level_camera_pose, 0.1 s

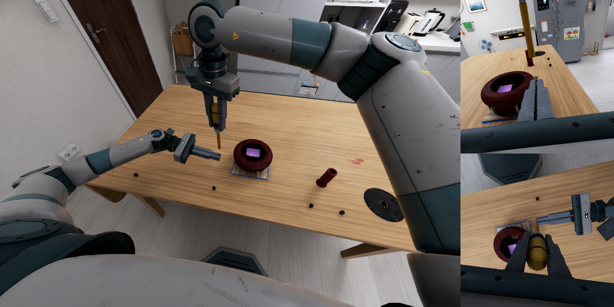R -42 337 393, 0 100 0, -85 0 53, 29. L -52 516 396, 96 21 -19, -20 0 -98, 2. Base. Camera 1427, 0 78 63, 100 0 0
R489584348500600500415500553029 L487629349596521481480500402002 B500500500

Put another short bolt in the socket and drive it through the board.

R490586348500600500415500553019 L487629349596521481480500402000
